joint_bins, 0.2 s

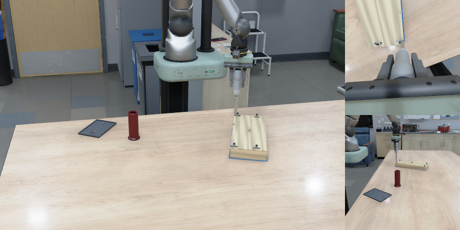R joints 11 28 38 124 -29 37 69, 420 153 182, 0 0 -100, -36 -93 0, 35. Torso joints 563. Base. Camera 2040 -420 771, -90 17 -39, 19 98 0

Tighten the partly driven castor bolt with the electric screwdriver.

128 128 128 128 128 128 128 58 128 128 128 128
